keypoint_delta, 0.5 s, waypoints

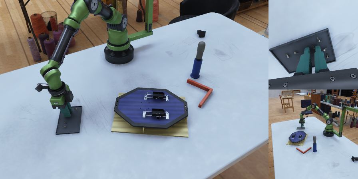R -295 748 660, 9 100 -1, 8 0 100, 13. Camera 768, -1 68 73, 100 1 0

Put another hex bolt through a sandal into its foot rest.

R501500495500501499501501499
